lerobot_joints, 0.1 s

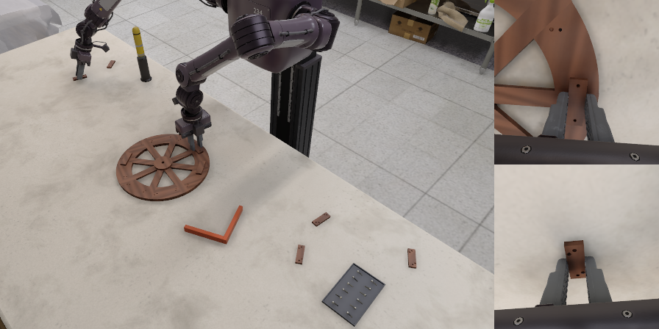R joints -65 125 -19 61 14 24 -31, 479 -707 776, 39 -13 -91, 31 95 0, 18. L joints 110 4 -130 102 -48 12 85, 416 8 786, -1 -1 -100, -99 16 0, 19. Torso joints 659. Base. Camera 1026 895 1739, -49 -51 -70, -71 70 -1
{"right_j1.pos": -64.6, "right_j2.pos": 125.2, "right_j3.pos": -18.9, "right_j4.pos": 60.7, "right_j5.pos": 13.9, "right_j6.pos": 23.7, "right_j7.pos": -31.5, "right_grip.pos": 17, "left_j1.pos": 109.8, "left_j2.pos": 4.2, "left_j3.pos": -130.4, "left_j4.pos": 101.6, "left_j5.pos": -48.0, "left_j6.pos": 12.5, "left_j7.pos": 85.4, "left_grip.pos": 17, "t1.pos": 659.3, "forward.pos": 0.0, "left.pos": 0.0, "turn_left.pos": 0.0}

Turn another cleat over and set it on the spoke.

{"right_j1.pos": -64.6, "right_j2.pos": 125.2, "right_j3.pos": -19.0, "right_j4.pos": 60.7, "right_j5.pos": 13.9, "right_j6.pos": 23.7, "right_j7.pos": -31.5, "right_grip.pos": 0, "left_j1.pos": 109.6, "left_j2.pos": 4.1, "left_j3.pos": -130.5, "left_j4.pos": 101.5, "left_j5.pos": -47.9, "left_j6.pos": 12.3, "left_j7.pos": 85.3, "left_grip.pos": 30, "t1.pos": 659.2, "forward.pos": 0.0, "left.pos": 0.0, "turn_left.pos": 0.0}
